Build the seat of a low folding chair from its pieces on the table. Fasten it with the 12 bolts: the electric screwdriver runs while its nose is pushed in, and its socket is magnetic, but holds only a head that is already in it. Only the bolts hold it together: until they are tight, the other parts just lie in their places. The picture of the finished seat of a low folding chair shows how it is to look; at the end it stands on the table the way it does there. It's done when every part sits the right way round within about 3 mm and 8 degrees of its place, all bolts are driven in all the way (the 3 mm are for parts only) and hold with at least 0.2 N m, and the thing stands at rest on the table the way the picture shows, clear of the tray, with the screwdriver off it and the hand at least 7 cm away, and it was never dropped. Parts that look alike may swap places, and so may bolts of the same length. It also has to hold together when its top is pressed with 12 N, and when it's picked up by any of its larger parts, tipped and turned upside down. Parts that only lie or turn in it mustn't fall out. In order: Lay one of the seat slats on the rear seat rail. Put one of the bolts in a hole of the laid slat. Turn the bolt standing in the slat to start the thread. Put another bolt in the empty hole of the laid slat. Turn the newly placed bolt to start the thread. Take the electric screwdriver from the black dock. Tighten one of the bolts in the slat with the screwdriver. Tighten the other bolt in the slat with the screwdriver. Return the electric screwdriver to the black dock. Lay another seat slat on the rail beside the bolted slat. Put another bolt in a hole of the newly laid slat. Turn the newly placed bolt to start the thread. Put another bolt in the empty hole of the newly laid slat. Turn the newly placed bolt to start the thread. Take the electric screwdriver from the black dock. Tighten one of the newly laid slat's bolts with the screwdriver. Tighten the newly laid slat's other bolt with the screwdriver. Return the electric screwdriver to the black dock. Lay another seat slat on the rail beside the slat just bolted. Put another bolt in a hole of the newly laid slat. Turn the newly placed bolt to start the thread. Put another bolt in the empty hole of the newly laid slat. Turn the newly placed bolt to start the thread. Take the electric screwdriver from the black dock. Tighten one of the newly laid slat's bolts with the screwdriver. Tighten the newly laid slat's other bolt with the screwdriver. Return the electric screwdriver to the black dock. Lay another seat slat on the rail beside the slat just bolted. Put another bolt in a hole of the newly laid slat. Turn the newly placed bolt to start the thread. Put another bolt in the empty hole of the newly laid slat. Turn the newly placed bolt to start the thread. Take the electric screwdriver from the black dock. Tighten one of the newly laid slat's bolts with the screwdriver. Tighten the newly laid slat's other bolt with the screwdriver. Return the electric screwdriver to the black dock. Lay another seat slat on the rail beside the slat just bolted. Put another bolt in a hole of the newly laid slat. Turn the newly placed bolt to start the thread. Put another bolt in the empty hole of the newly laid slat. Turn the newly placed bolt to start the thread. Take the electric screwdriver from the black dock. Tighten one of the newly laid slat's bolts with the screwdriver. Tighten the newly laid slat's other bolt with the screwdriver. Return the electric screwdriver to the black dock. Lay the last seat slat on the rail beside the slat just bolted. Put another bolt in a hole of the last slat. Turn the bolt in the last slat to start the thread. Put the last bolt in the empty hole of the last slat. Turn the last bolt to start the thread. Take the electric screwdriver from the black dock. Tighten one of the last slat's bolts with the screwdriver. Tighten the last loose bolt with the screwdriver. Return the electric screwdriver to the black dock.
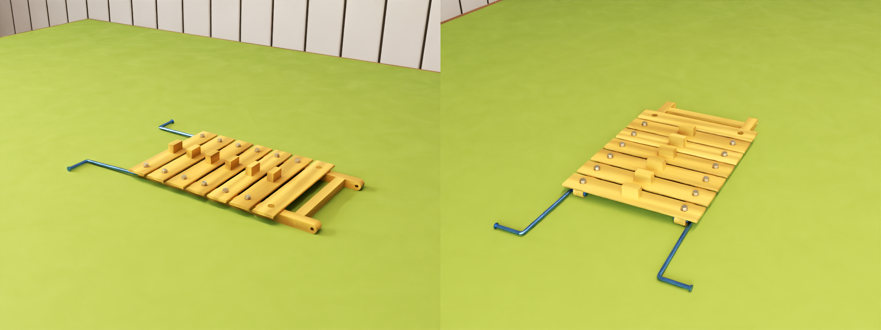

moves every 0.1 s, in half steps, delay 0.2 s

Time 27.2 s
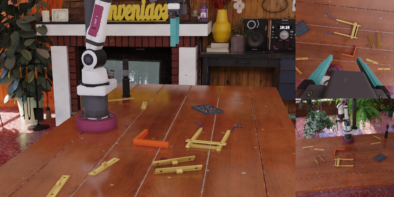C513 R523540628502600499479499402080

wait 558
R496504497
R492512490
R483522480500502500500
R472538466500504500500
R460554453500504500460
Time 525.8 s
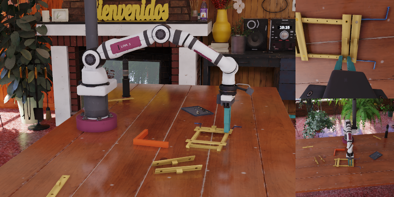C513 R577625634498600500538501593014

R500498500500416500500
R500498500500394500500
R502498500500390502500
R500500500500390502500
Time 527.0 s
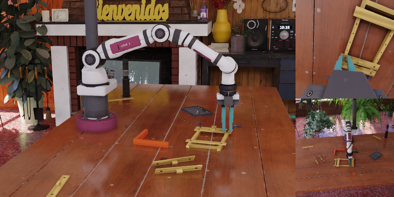C513 R575625635500600497400500501014

R500500500500390502500
R500500500500388502500
R498500500500388502500
R498500500500390502500
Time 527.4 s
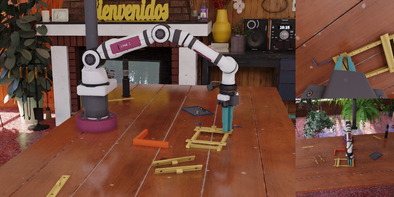C513 R575625634501600498439499421014

R500500500500390502500
R500500500500388502500
R500500500500394502494
R500500500500430500500
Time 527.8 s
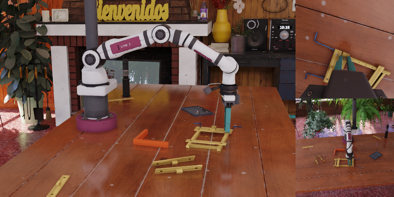C513 R575625633502600499517499401014

hold
R500500500500496500497
hold
hold
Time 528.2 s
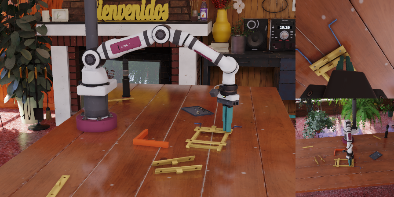C513 R575625632502600500555499417006

R500500500500506500500
R500500500500542500500
R500502500500584500500
R500502500500606498500
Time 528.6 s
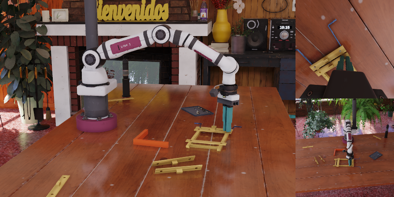C513 R575625632501600500545499411006

R500502500500610498500
R500502500500610498500
R500502500500610498500
R500502500500612498500
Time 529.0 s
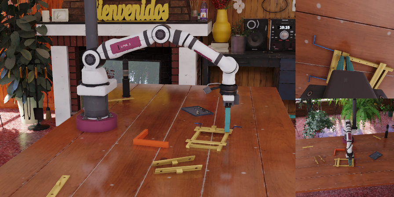C513 R574625633502600498467499406006

R500502500500612500500
R500502500500610500500
R500502500500610498500
R500502498500612498500
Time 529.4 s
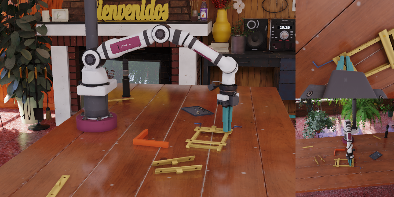C513 R575625634500600497408499460006

R500502498500612498500
R500502498500610498500
R500502498500610498500
R500502498500612500500
